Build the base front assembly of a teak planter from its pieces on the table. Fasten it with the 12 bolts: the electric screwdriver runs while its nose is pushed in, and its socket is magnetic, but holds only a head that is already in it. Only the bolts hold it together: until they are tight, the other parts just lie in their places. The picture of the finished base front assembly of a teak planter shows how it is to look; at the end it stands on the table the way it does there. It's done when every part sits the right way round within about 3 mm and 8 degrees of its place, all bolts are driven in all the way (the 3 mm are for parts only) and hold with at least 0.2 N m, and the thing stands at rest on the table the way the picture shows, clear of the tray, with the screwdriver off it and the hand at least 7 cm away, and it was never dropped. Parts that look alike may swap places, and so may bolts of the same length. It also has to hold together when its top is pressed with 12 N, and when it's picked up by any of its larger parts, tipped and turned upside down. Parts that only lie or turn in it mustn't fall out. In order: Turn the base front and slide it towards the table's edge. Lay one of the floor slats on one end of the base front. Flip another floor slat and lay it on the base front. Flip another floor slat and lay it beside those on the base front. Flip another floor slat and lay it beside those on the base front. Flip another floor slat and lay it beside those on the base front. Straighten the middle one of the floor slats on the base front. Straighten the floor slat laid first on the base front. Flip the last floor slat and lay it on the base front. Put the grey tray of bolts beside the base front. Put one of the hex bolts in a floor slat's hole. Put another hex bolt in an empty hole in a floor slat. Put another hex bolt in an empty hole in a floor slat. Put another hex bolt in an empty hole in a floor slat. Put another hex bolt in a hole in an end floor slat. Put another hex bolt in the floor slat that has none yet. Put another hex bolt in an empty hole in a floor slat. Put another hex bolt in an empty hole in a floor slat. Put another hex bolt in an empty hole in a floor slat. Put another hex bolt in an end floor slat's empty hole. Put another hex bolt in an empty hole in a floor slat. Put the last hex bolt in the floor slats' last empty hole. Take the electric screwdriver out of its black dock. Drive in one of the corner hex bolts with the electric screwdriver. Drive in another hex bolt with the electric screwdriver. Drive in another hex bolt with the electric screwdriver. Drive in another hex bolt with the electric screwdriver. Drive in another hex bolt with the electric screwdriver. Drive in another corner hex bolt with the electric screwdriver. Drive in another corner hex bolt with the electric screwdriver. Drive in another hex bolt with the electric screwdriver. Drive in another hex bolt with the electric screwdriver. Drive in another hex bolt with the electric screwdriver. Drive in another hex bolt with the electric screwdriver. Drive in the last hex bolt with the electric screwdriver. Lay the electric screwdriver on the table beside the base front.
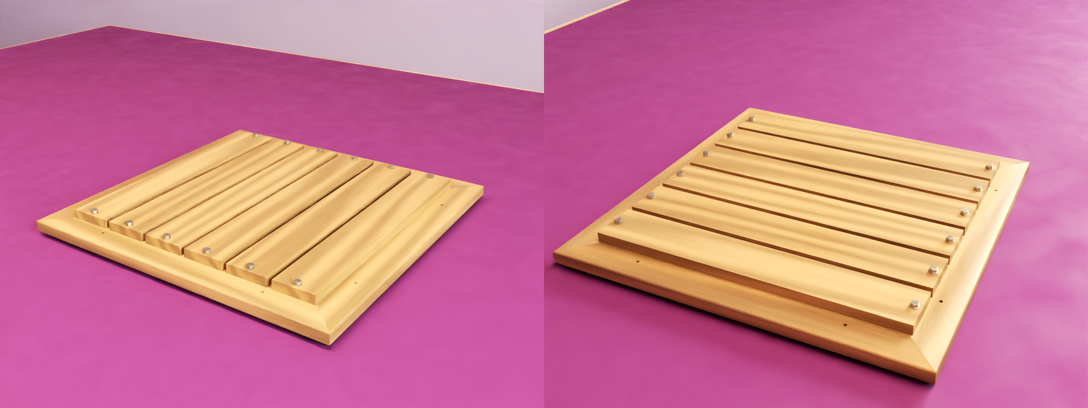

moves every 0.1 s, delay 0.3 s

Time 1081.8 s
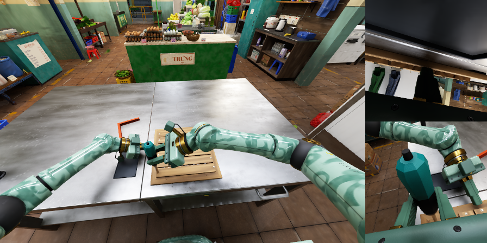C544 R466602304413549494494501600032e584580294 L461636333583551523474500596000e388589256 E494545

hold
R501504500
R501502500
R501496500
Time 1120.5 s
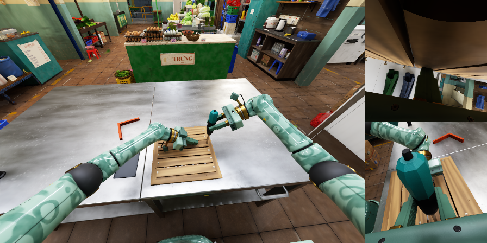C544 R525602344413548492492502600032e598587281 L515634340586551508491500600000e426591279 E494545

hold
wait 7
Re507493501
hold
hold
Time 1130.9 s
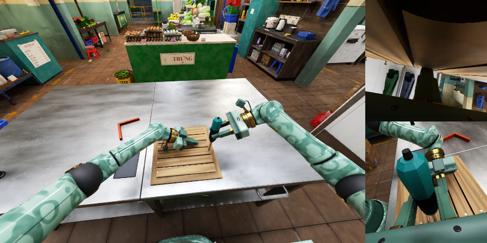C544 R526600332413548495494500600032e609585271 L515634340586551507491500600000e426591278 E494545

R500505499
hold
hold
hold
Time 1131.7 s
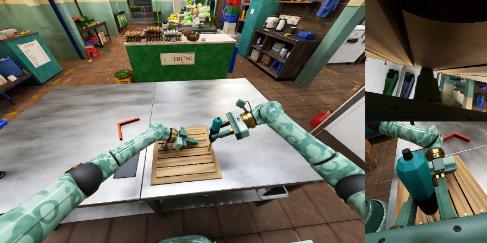C544 R526601332412548495494500600032e609585271 L515634340586551507491500600000e426591278 E494545

hold
hold
R500505499
hold
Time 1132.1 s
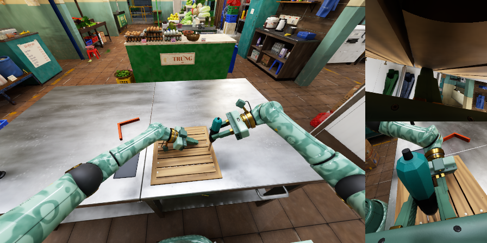C544 R526601332412548495494500600032e609585271 L515634340586551508491500600000e426591278 E494545

hold
R500505499
hold
hold
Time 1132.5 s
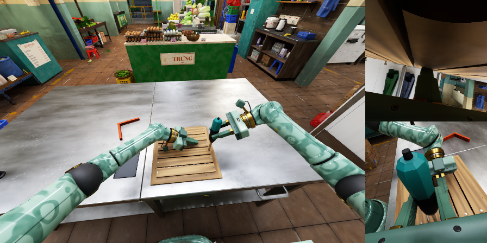C544 R526601332412548495494500600032e609586271 L515634340586551508491500600000e426591278 E494545

R500505499
hold
hold
R500505499
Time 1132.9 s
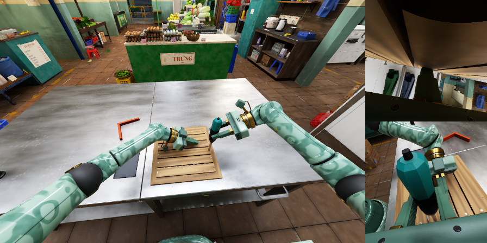C544 R526601332412548495494500600032e608586271 L515634340586551508491500600000e426591278 E494545

hold
hold
R500505499
hold
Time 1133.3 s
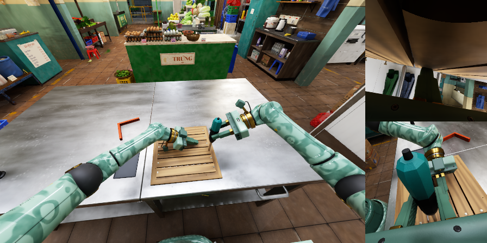C544 R526601332412548495494500600032e608586271 L515634340586551508491500600000e426591278 E494545

hold
R500505499
hold
hold
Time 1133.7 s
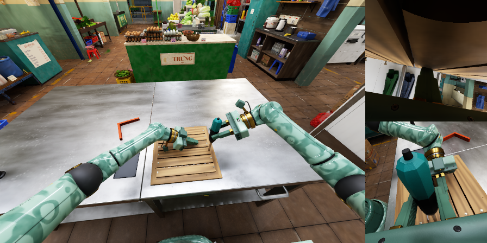C544 R526601332412548495494500600032e608586271 L515634340586551508491500600000e426591278 E494545

R500505499
hold
hold
R500505499
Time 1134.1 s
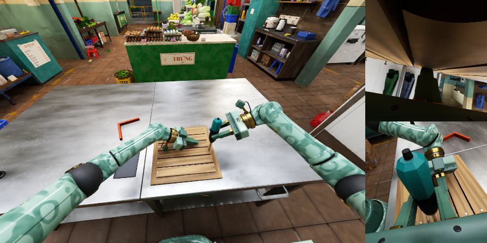C544 R526601332412548495494500600032e608586271 L515634340586551507491500600000e426591278 E494545

hold
R500505499
hold
hold
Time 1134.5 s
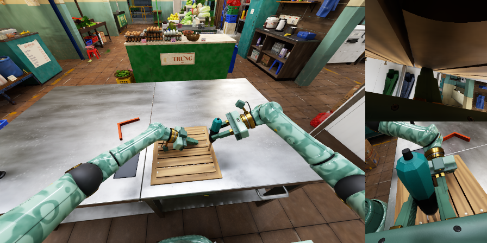C544 R526601332412548495494500600032e608586271 L515634340586551508491500600000e426591278 E494545

R500505499
hold
hold
R500505499
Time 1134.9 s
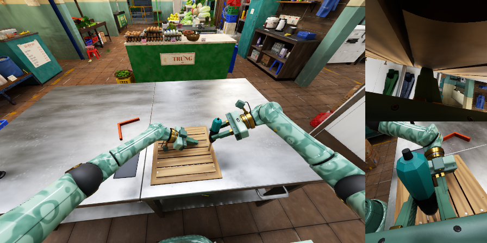C544 R526602332412548495494500600032e608586271 L515634340586551507491500600000e426591278 E494545

hold
hold
R500505499
hold
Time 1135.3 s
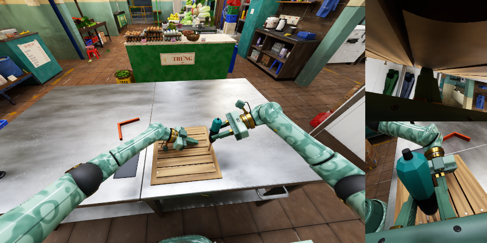C544 R526602332412548495494500600032e608586271 L515634340586551508491500600000e426591278 E494545

hold
hold
R501506499
hold
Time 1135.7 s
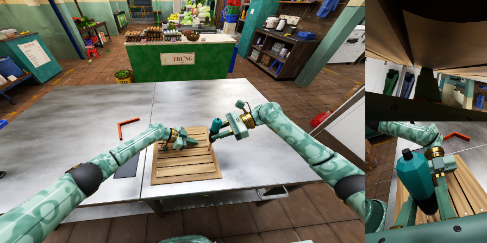C544 R526602332413548494493500600032e608586271 L515634340586551508491500600000e426591278 E494545

R500505499
hold
hold
hold
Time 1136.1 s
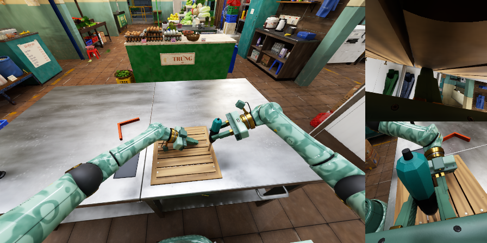C544 R526602332412548495494500600032e608586271 L515634340586551508491500600000e426591279 E494545

hold
Re504493502
hold
hold
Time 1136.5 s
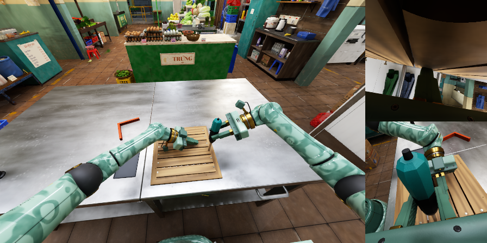C544 R526602332412548495494500600032e608586271 L515634340586551508491500600000e426591278 E494545

hold
R500503499
R501500499
R501494499
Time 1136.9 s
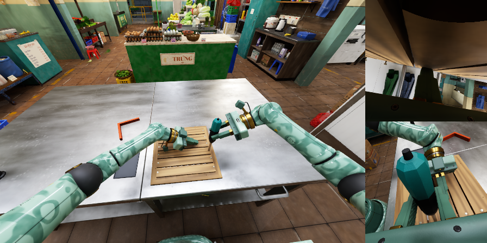C544 R526602332412548495494500600032e610584272 L515634340586551508491500600000e426591278 E494545

R501488499
R501486497
R501487494
R500493487
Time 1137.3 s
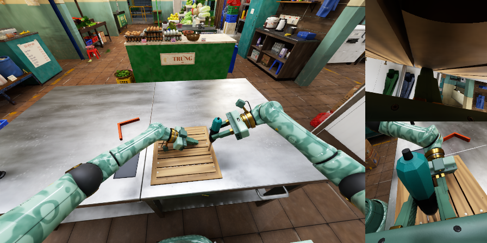C544 R526600332413548495494500600032e610583271 L515634340586551507491500600000e426591278 E494545

R501496478
R501498477499499501500
R501499482
R500500490
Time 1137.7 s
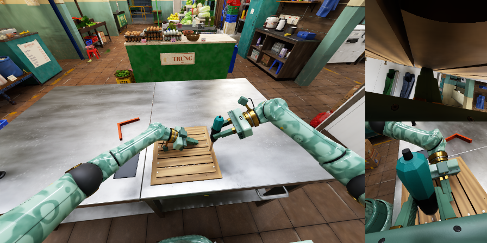C544 R526596326413549495494501600032e614581269 L515634340586551507491500600000e426591278 E494545

hold
hold
hold
hold
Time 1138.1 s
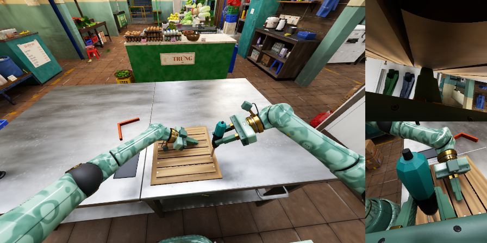C544 R527596321413549493493502600032e616580266 L515634340586551507491500600000e426591278 E494545

hold
hold
hold
hold
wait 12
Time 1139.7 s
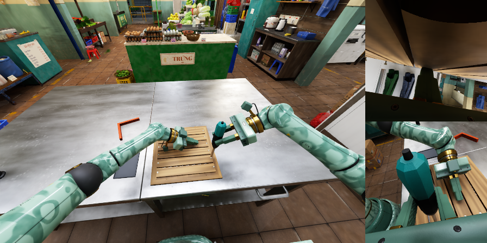C544 R527596321413548493493502600032e616580266 L515634340586551507491500600000e426591278 E494545

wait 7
R500501500
R500504500
R501505499
R501504499
R500504500
R500504500
R500505500
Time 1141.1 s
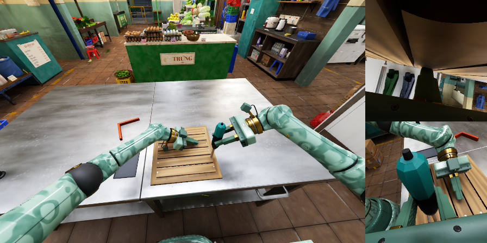C544 R527598321413548493493502600032e616581265 L515634340586551507491500600000e426591278 E494545

hold
hold
R500503500
hold
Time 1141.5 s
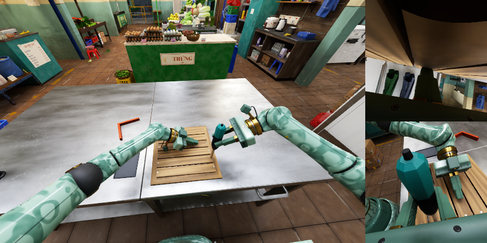C544 R527600322413548494493501600032e615582265 L515634340586551507491500600000e426591278 E494545

R500503499
R500504499
R501504500
hold
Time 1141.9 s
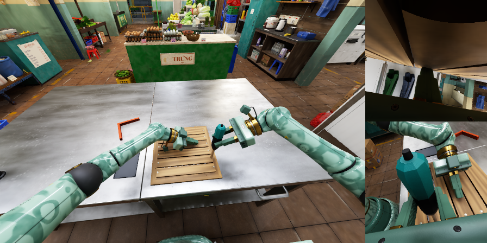C544 R527600322413548493493502600032e615582265 L515634340586551507491500600000e426591278 E494545

hold
R500504500
hold
hold
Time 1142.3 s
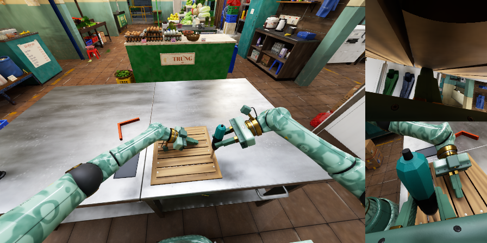C544 R527600322412548493493502600032e615582265 L515634340586551507491500600000e426591278 E494545

R500504499
hold
R500504500
R500504500500500499500
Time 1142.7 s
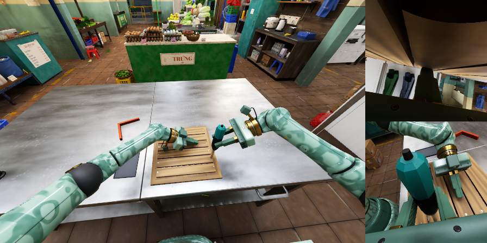C544 R527600322412548493493502600032e615582265 L515634340586551508491500600000e426591278 E494545

hold
hold
R501504500
R500505500
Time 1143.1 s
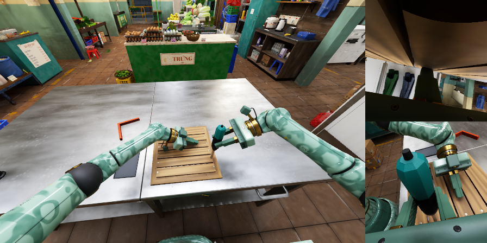C544 R527601322412548494493501600032e615582265 L515634340586551508491500600000e426591278 E494545

hold
R500504500
hold
hold
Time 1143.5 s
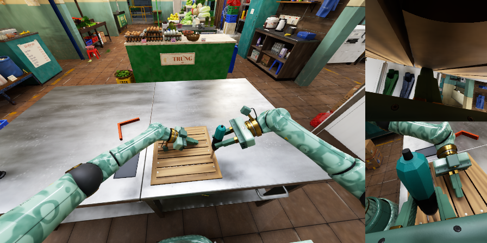C544 R527601322412548494494501600032e615582265 L515634340586551508491500600000e426591278 E494545

R500505500
hold
hold
hold
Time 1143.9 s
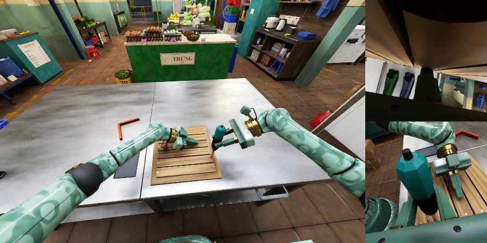C544 R527601322412548494493501600032e615582265 L515634340586551508491500600000e426591278 E494545

hold
hold
hold
hold
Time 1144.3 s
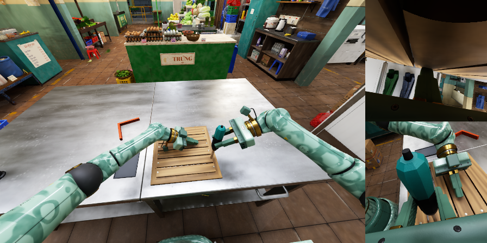C544 R527601322412548494493501600032e615582265 L515634340586551508491500600000e426591278 E494545

hold
hold
hold
hold
